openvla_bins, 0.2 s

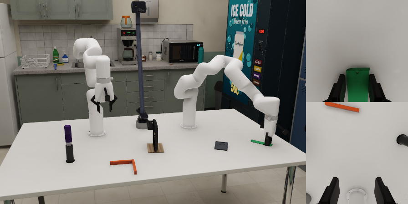R -271 35 1676, -1 96 29, -94 9 -33, 54. L 724 245 1878, 0 96 28, -56 23 -79, 36. Camera 785, 0 -96 -28

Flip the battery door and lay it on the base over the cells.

128 128 128 128 128 128 156 128 128 128 127 128 128 68
